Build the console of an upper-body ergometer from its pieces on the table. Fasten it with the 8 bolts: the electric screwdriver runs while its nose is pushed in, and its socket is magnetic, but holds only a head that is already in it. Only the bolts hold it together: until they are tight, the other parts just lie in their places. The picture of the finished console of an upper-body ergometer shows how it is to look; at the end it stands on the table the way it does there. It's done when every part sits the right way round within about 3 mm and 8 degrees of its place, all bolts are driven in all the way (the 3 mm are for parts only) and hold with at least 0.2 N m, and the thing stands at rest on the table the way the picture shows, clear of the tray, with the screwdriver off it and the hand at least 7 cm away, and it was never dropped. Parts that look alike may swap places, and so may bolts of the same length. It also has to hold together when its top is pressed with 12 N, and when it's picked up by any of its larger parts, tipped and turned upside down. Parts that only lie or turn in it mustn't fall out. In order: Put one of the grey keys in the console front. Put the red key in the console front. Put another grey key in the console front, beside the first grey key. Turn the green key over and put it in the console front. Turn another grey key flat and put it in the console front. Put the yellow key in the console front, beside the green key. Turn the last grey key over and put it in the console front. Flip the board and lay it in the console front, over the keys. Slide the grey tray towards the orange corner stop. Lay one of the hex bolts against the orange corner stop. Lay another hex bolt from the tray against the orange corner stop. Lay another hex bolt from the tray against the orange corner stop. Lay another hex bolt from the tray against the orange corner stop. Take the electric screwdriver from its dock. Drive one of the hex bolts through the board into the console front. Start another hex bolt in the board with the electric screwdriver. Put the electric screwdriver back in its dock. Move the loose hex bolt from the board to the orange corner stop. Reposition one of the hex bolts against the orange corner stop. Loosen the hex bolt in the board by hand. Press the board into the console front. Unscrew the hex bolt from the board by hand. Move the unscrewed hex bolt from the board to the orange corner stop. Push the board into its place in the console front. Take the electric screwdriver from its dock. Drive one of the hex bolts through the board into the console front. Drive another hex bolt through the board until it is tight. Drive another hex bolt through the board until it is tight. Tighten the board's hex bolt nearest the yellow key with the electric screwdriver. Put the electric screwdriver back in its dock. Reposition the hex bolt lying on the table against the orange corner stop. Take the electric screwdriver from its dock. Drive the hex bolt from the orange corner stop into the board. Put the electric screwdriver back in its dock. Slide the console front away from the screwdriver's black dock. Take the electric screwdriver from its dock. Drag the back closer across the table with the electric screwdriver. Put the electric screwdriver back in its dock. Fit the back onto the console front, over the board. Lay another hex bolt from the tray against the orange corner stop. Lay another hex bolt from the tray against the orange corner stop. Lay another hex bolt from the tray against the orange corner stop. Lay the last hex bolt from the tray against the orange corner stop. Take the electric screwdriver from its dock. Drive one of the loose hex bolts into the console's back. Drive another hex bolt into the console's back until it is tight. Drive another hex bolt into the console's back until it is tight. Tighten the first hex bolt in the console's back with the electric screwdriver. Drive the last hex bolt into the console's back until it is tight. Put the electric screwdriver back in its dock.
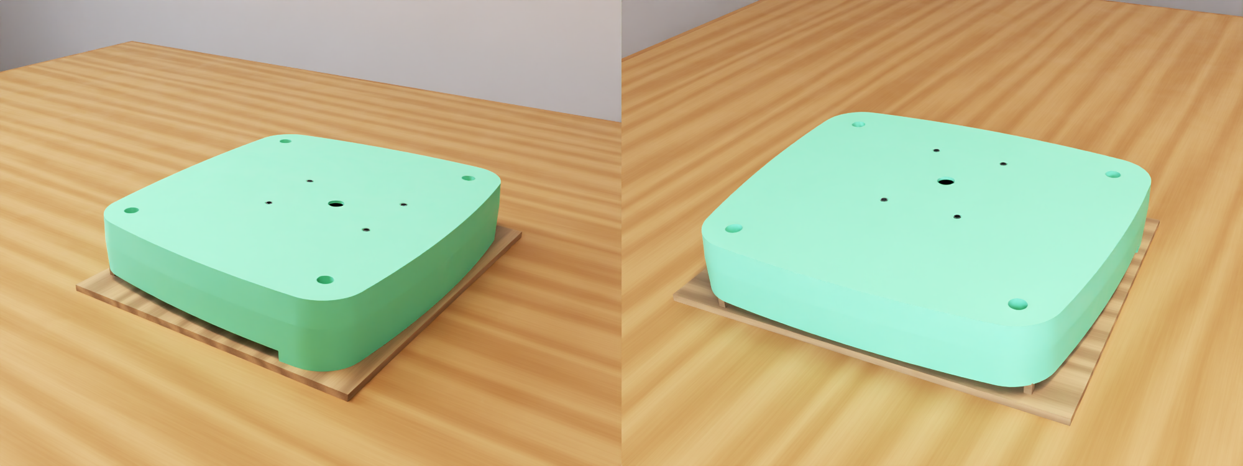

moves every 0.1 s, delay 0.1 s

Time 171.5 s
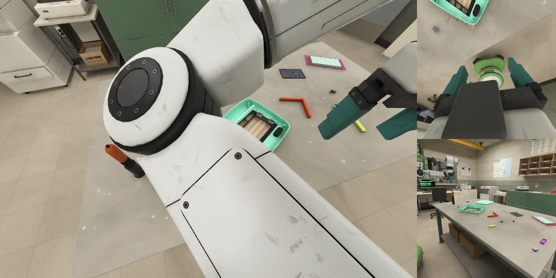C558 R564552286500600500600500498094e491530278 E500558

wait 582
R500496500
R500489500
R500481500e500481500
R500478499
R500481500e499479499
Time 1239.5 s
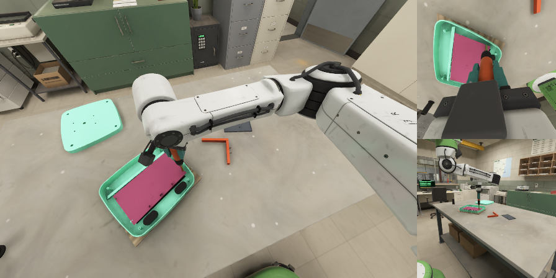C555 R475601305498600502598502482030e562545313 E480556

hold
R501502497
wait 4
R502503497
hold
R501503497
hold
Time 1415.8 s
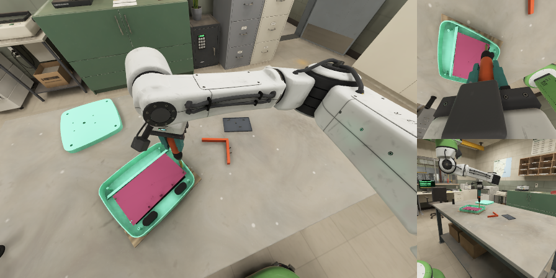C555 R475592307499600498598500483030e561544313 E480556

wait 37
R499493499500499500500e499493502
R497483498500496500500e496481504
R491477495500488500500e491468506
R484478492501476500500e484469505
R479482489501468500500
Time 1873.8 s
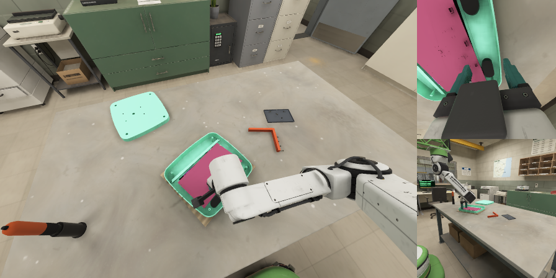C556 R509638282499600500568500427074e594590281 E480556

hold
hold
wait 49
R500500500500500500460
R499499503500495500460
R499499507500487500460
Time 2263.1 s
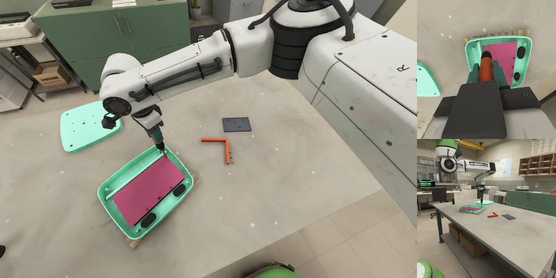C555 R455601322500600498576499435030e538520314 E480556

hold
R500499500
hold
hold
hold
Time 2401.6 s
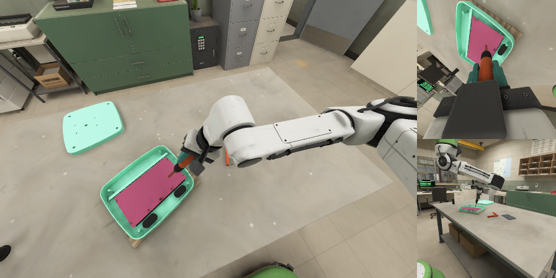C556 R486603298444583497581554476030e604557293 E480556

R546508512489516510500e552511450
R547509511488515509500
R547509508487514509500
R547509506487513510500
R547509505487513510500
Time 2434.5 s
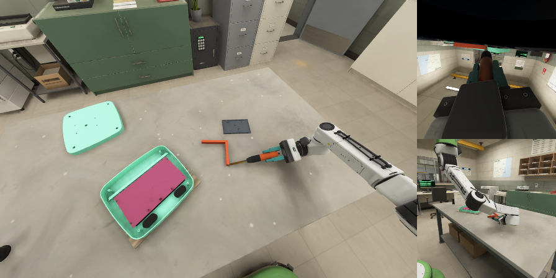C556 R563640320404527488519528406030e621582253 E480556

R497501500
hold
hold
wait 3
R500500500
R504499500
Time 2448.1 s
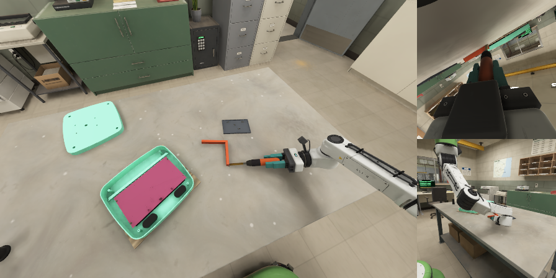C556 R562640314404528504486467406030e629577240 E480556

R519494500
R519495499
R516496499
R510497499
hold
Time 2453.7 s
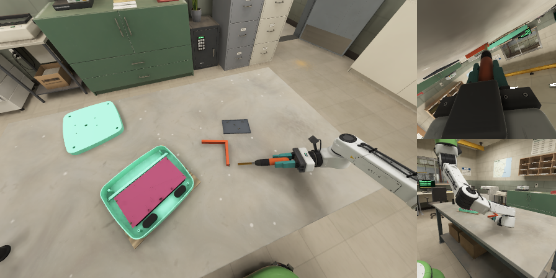C556 R571638313404528505487470405030e631576238 E480556

R486502500518496500500
R488501500516496500500e496507496
R490500500513497500500
R494499500508498500500
hold
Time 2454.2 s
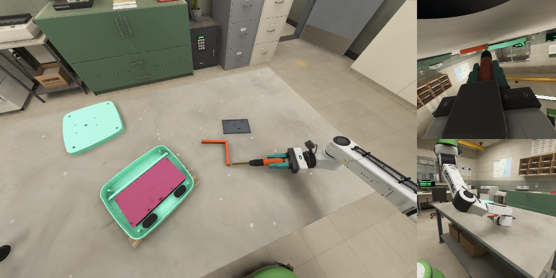C556 R565638313404528506493498400030e629580236 E480556

hold
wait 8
R500500499
R500501499
R500502499
hold
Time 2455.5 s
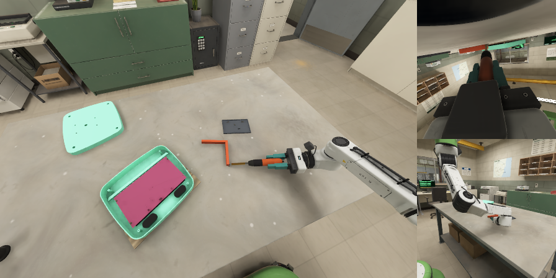C556 R564639313404528507493500400030e628580235 E480556

R500501500
R500502500
R500502500
R500498500
R500498500
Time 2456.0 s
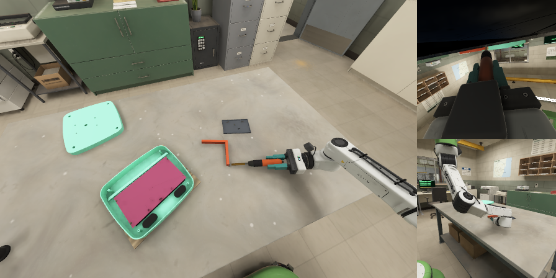C556 R564640313404526507493500400030e628581235 E480556

hold
hold
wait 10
R499500500
R498500500
R497500500
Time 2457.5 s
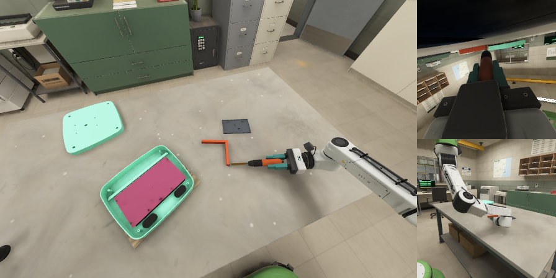C556 R564639313404527507493501400030e628581235 E480556

R497500500
R497500500
hold
R499500500500500499500
hold
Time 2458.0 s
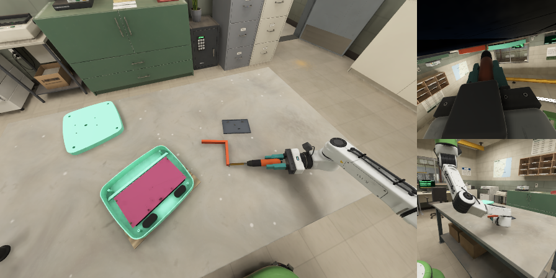C556 R563640313404527507493501400030e628581235 E480556

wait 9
R499500500
R498500500
R497500500
R497500500
hold
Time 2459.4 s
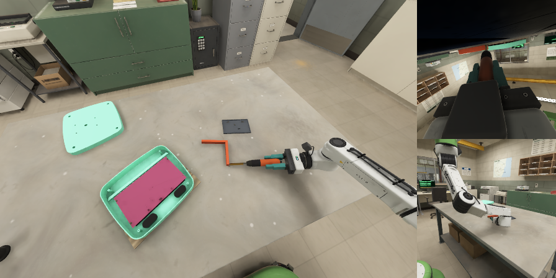C556 R562640313404527507493501400030e627581235 E480556

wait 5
R501499500
R505498500
R512496500
R519495499
R520495499
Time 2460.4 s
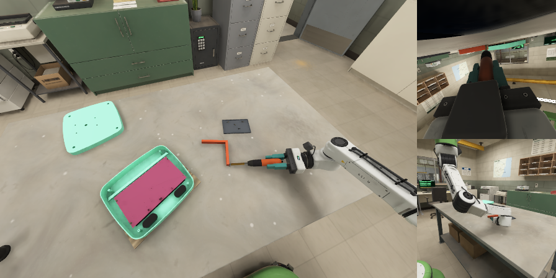C556 R565639313404528506493500400030e629580235 E480556

R518495499
R512495499
R506497499
hold
hold
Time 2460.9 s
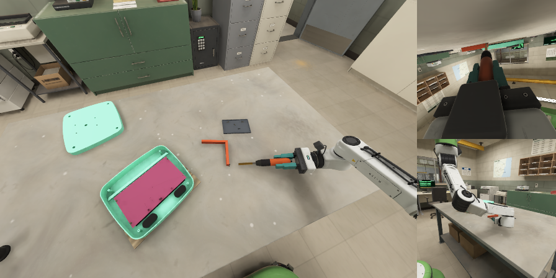C556 R572637313404528507493501400030e630579234 E480556

hold
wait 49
R498500501499499501500
R494500504496498501500
R491500507494497500500
R490500509493496500500
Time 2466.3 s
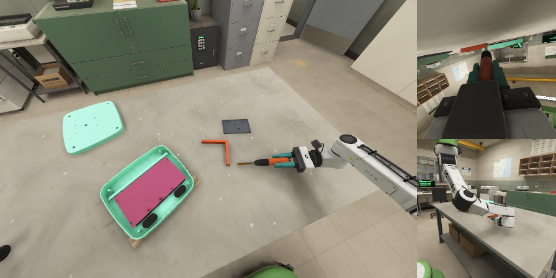C556 R569638314404528503496496400030e629578238 E480556

R490500509493496500500
R490501509493497500500
R490500509493497500500
R491500509493497501500
R493500507495497501500
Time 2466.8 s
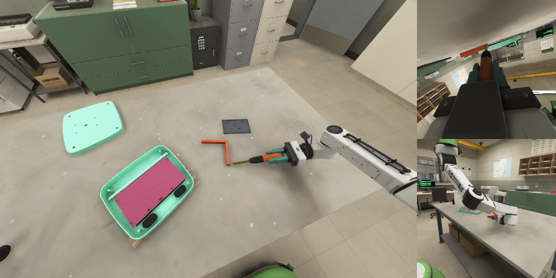C556 R565638319404528494502484401030e627578248 E480556

hold
hold
hold
R500499500500500500500
hold
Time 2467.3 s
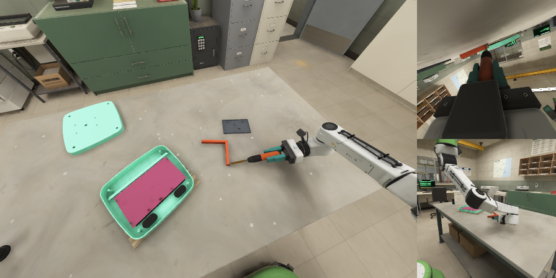C556 R564638320404528491504481402030e625578252 E480556

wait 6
R500500499
R500501499
R500501499
R500501500
R500502500
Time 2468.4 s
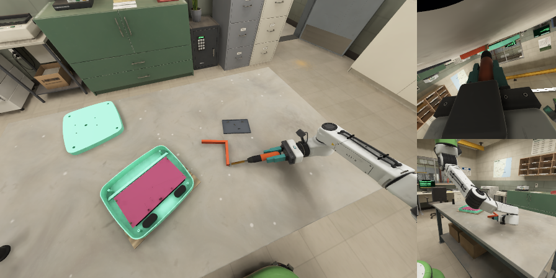C556 R564639320404528491504481402030e625578252 E480556

R500502500
R499502499
R500499500500500500500
hold
hold
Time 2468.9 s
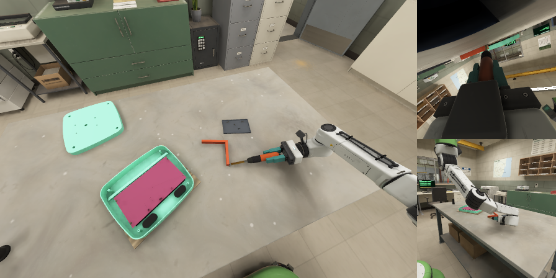C556 R563640320404527491504481402030e624579252 E480556

hold
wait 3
R500499500500500499500
hold
hold
R500500499500500500500
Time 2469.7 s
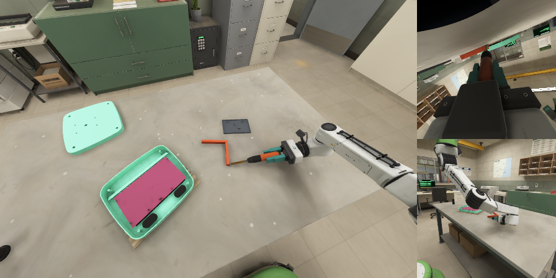C556 R564639320404528491504481402030e624578252 E480556

hold
hold
hold
R499500499
R498500499
R498500499
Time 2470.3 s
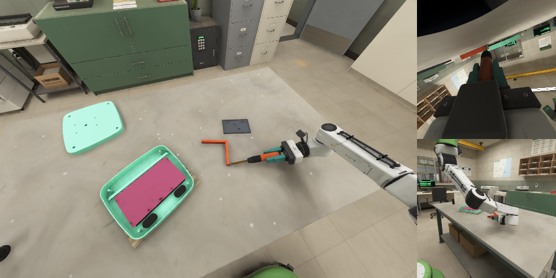C556 R563639319404527491504481402030e624579252 E480556

R498500499
R498500499
R498500500
hold
hold
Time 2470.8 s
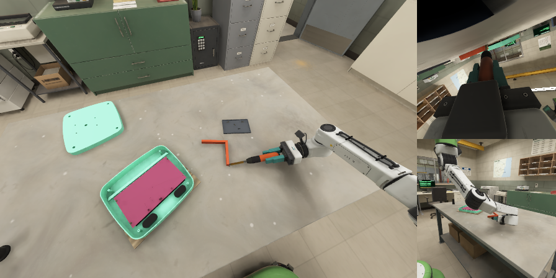C556 R562640319404527491504481402030e624579252 E480556

hold
hold
hold
hold
hold
hold
hold
hold
hold
hold
R499500501
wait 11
R499500500
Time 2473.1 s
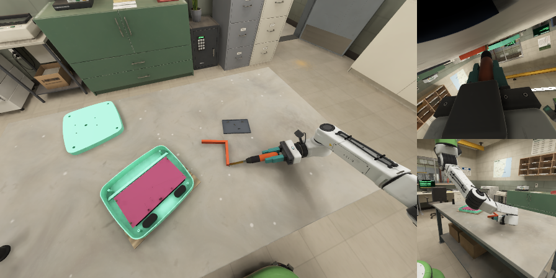C556 R562640319404527490504481402030e624579252 E480556

R498500500
R497500500
R497500500
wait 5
R498500500
R502499500
R507498501
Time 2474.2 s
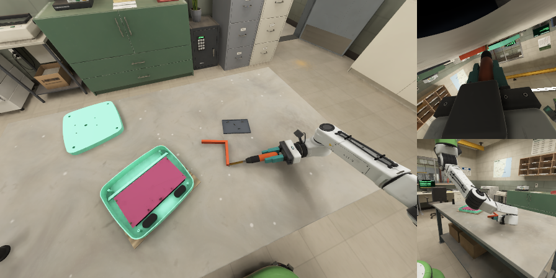C556 R562639320404527490504481402030e624579252 E480556

R514496502
R519494503
R519494502
R516495501
R509497501
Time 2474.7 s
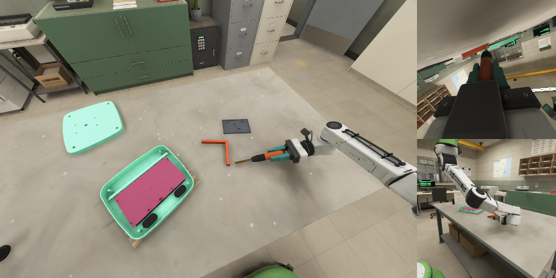C556 R570638320404528491504481402030e625577252 E480556

hold
R500499500
hold
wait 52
R499499499
R496499498506499501500
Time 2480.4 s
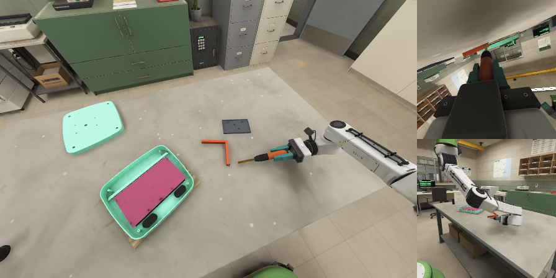C556 R571637321404528491504481402030e625577253 E480556

R491501496513498502500
R488501494518497502500e500508486
R486501493520497502500
R488499494519497502500
R490499496515498502500
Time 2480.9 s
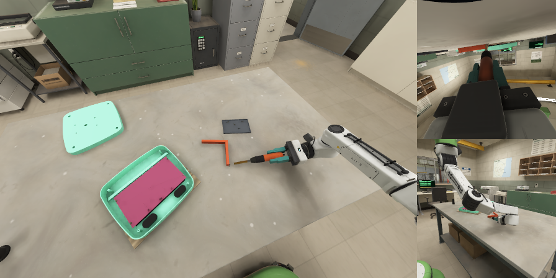C556 R565638318404528495509511401030e625581246 E480556

R495499498509499502500
hold
hold
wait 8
R500500499
R500501498
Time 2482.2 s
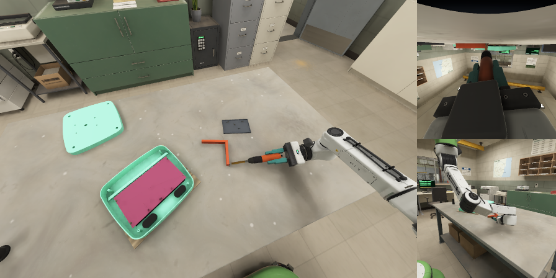C556 R564638318404527496509519402030e624582244 E480556

hold
R500501499
R500502500
R499502500
R499502500
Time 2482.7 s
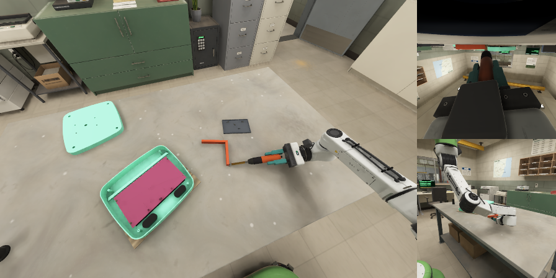C556 R564639317404527496509519402030e624583244 E480556

R500502500
R500499500
hold
hold
hold
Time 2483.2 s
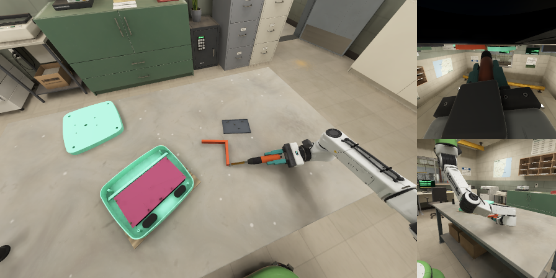C556 R564639317404527496509519402030e624583244 E480556

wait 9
R500499500500500499500
R500500500
R499501500
R498501500
R497500500
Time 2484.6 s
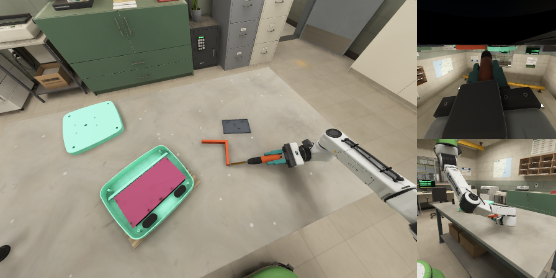C556 R564639317404527496509518402030e624583244 E480556

hold
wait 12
R499500501
hold
hold
hold
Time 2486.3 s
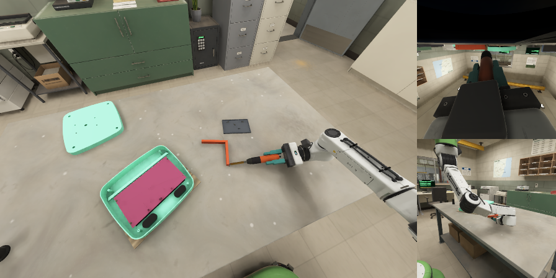C556 R563639317404527496509518402030e623583244 E480556

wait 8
R498500500
R497500500
R496500500
hold
hold
hold
